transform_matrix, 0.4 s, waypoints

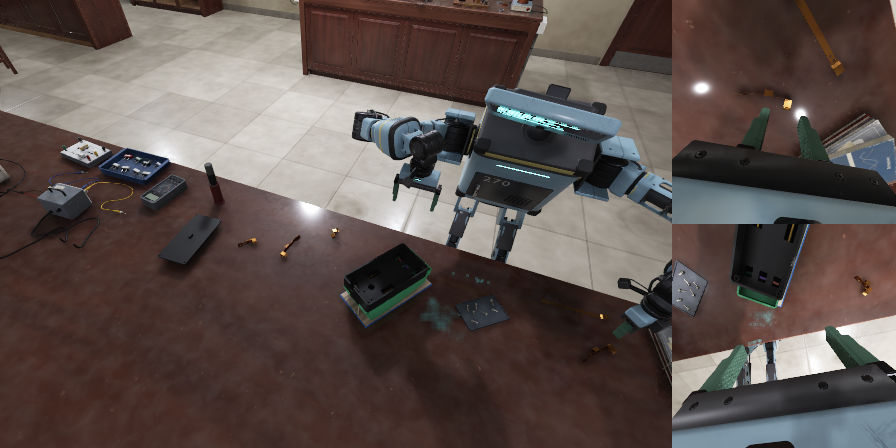R 430 -300 282, 0 1 -100, 0 -100 -1, 110. L 524 367 111, 0 0 -100, -66 75 0, 40. Base. Camera 1272 -223 1009, -65 -26 -72, -39 92 1
right matrix: 1.000 -0.003 -0.002 0.430 -0.003 -1.000 0.005 -0.300 -0.002 -0.005 -1.000 0.282; gripper: 0.110
left matrix: -0.747 -0.664 -0.004 0.524 -0.664 0.747 0.001 0.367 0.003 0.003 -1.000 0.111; gripper: 0.040
base: 0.000 0.000 0.000

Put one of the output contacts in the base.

left matrix: -0.717 -0.697 0.000 0.530 -0.697 0.717 -0.002 0.392 0.001 -0.002 -1.000 0.063
